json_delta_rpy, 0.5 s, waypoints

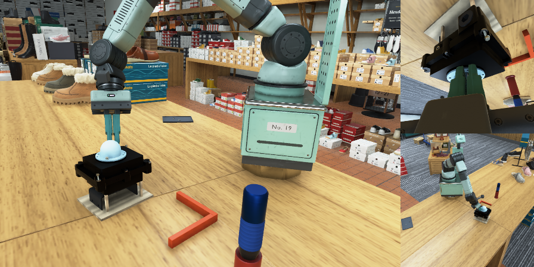R 408 271 143, -24 46 -85, -87 -49 -2, 6. Camera 81 870 389, 17 -93 -32, -98 -19 4

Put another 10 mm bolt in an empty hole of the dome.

{"arm": {"position": {"x": -0.3, "y": 1.1, "z": -6.5}, "rotation": {"roll": 0.7, "pitch": 0.0, "yaw": -0.5}, "grip": 0.04}}
